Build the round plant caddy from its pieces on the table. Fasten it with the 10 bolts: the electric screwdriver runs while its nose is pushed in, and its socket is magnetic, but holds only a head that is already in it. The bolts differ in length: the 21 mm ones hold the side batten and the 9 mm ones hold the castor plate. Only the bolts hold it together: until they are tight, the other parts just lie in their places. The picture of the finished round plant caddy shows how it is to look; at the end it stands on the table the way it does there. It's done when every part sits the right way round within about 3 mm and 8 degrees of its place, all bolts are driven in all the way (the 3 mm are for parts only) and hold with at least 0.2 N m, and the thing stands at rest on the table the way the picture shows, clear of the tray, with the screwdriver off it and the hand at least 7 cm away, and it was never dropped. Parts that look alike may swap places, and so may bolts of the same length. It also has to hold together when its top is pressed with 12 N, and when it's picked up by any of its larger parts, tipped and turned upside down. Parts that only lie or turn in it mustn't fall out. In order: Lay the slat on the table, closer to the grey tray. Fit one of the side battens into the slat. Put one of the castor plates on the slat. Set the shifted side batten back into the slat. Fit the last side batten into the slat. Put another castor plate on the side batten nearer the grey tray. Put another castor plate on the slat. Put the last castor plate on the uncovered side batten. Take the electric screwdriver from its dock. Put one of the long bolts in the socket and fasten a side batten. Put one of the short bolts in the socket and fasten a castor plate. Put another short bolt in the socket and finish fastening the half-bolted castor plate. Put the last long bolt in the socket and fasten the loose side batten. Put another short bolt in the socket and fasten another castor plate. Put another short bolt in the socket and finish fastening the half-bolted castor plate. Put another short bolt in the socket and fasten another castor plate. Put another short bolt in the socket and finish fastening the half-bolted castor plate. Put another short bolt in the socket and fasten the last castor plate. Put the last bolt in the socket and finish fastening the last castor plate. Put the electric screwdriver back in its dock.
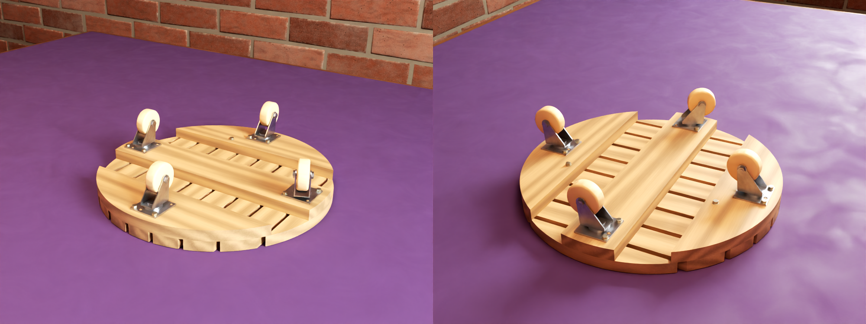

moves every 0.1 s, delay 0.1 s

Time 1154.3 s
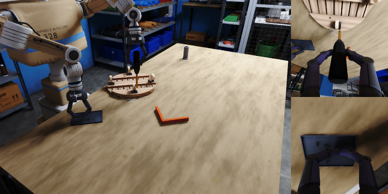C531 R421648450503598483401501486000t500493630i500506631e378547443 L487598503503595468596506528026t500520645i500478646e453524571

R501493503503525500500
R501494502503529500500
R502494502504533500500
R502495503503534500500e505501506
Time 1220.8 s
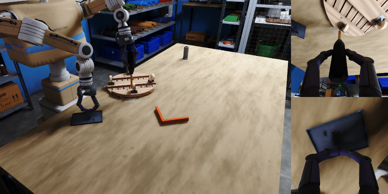C531 R428648461498599483402501517000t500493630i500506631e388547456 L480598503519595473571505570026t500520645i500478646e453526570

R499493499504528499500 L498497501
R499493498504532498500
R499494498503534499500
R499495499503535499500 L498498502
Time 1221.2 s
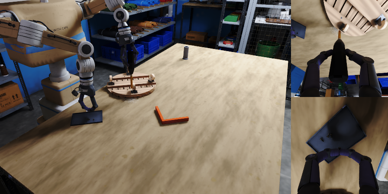C531 R429646460494599490417500555000t500493630i500506631e387548454 L480598503519595473571505570026t500520645i500478646e452526570

R499495499502534499500e499501498
R498495498502534500500 Le496500496
R498495498502535500500e498501498 L498497501
R498495499501535500500
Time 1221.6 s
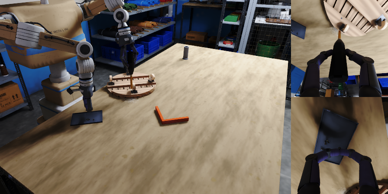C531 R428644459491600498457498590000t500494630i500506631e386549452 L480598503519595474571505570026t500520645i500478646e452526570

R498497499501534501500t500518486e500502500
R498497498501535502500
R498496498501535502500e500501501 L499497502
R498497499502535503500e501500501 Le499503496
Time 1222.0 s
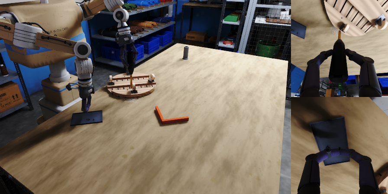C531 R428643457491599505509496600000t500494630i500506631e384549450 L480598502519595474571505570026t500520645i500478646e452525570

R499497499503535503500
R499498499504534504500e500506500 L499499503
R499497498505534504500e499502500 L499495501
R498499498506534504500 L497497501499499501500
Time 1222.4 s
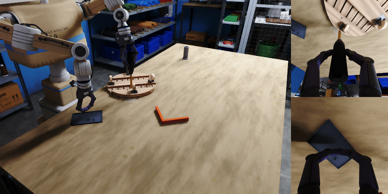C531 R427642456490599514558494581000t500494630i500506631e384550449 L480598502519595473571505570026t500520645i500478646e452526570

R497499498508534504500 L495496499497496504500
R498500499510534503500 L492495498494493508500
R498500498511533502500 L487494496491489512500
R497500499511532501500 L483495495488486516500t500469484
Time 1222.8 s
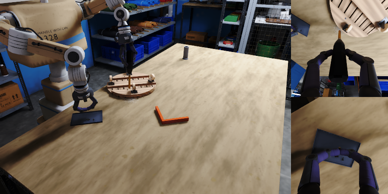C531 R427643456496596529591492540000t500494630i500506631e380554445 L478597501515594470566513574026t500520645i500478646e453526572

R496500500512532500500 L479499494486483520500
R496500499513531499500 L474504494484481523500
R497499499512526498500 L470511494482480524500
R498499500510521498500 L467517495482480523500
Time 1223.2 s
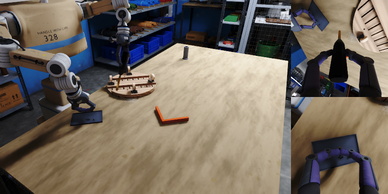C531 R427643456513589544599490491000t500494630i500506631e367561435 L469597497499588453538544581026t500521645i500478646e463534582

R498499501508516498500 L466520495484482522500
R498499501506511498500 L467522492486485520500
R499499501503507498500 L471521490488488515500e500541512
R499499501 L477519489491491511500
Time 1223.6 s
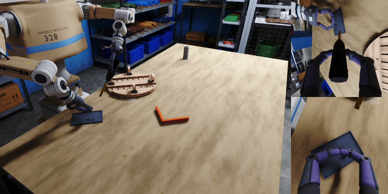C531 R427643456527583549593491465000t500494630i500506631e356567430 L455606493489572432498568573026t500521645i500478646e469556594

L482515489495494507500
L487512490
L492507493498500501500
L495504496
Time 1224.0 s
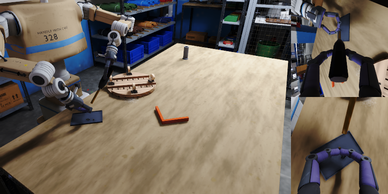C531 R427643456529582549592490462000t500494630i500506631e355568429 L447613488489565425483573566026t500521645i500478646e467566594

L498501499
L499499501500500500500
hold
hold
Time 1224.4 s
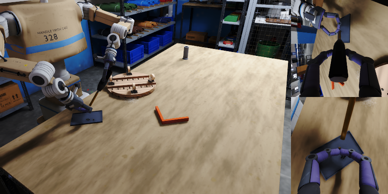C531 R427643456529582549592490462000t500494630i500506631e355568429 L446615486488565424483574565026t500521645i500478646e466568593

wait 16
Ri500472473
hold
hold
hold
hold
hold
hold
hold
hold
hold
hold
L499498501
L497499499
L494501496499501499500
L494502495
L495501495499501499500i500546472
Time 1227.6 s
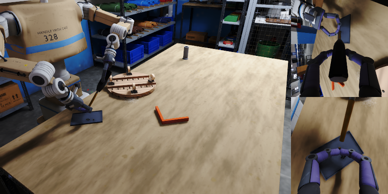C531 R427643456529582549592490463000t500494630i500506631e355568429 L445616485488564424484574565026t500521645i500478646e466568591

R499497501 L496500496
L497500498
L498500499
L499500499
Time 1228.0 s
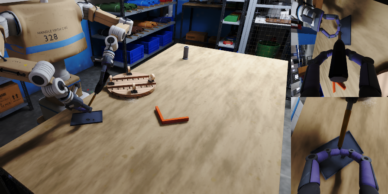C531 R427643455529582549592490462000t500494630i500506631e355568429 L443617482488564424485574565026t500521645i500478646e465569589

L499499500
L498499500
hold
R500498503500501500500 L497499502
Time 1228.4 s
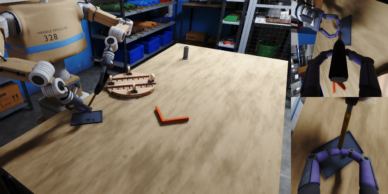C531 R427643455529582549592490462000t500494630i500506631e355568429 L443618482488564424485575565026t500521645i500478646e464570589

R500498503502504502500
R499498502503507504500 L498498502500499500500
R499497502503509505500 L499498501502496504500
R499497502503509505500 L499498501505494508500
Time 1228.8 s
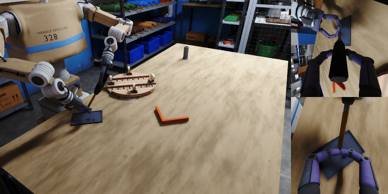C531 R426643455529582550590494457000t500494630i500506631e354568429 L443618482489564424485575565026t500521645i500478646e464570589

R499498502502505503500 L499498501502499502500
R499499502501502502500 L499498502496505494500
L500499503493508490500
L500499502493509489500
